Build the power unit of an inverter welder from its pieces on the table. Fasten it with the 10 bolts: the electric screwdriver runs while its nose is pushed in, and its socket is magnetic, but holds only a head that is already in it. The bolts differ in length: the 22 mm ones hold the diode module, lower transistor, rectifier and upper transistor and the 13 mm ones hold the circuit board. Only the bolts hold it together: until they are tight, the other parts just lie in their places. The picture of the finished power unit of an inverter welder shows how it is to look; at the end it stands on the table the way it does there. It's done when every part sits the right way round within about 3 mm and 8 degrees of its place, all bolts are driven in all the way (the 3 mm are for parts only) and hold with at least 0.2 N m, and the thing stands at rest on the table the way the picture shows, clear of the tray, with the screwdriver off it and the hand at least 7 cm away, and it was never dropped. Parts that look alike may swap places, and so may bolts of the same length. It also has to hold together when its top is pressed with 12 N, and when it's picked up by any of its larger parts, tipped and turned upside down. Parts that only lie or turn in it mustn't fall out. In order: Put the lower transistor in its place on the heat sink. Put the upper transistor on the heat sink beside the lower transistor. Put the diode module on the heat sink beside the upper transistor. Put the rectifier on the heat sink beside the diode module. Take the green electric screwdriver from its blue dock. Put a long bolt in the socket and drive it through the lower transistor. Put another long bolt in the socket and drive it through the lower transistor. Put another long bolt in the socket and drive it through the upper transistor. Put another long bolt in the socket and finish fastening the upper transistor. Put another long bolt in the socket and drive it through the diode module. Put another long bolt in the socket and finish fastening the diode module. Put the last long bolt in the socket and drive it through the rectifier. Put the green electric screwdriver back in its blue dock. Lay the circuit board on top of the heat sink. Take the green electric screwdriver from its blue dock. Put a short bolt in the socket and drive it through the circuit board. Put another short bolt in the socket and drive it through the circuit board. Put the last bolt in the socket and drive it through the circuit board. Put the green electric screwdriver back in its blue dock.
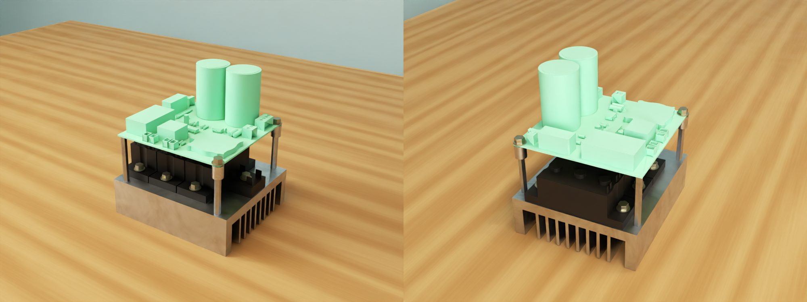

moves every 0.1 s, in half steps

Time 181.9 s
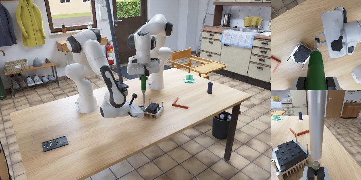C524 R508680563591513539540500408004e417567580 L507629563499600500401499485030e544566677

R500500500
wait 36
R500496500
R500486500
R500482500
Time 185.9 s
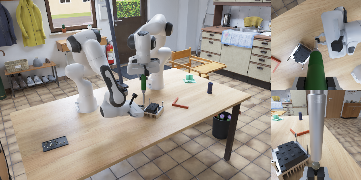C524 R507678563591513539540500408004e417566581 L507629563499600500401499485030e544566677

R500484500
R500488500
R500488500
R500488500 L500502500
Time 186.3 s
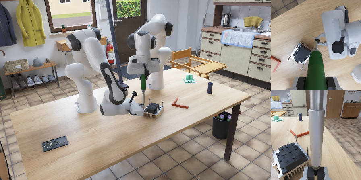C524 R507676563591514539540500408004e417565584 L507628563499600500401499485030e544566677

R500486500
R502488499
R502492499
hold
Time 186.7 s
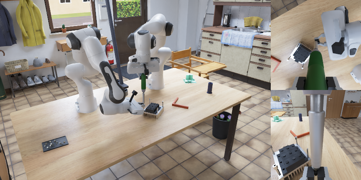C524 R507674563591514539540500408004e416564585 L507628563499600500401499485030e544566677

hold
R502498499500500500505
R503496498500500500505
R503498500
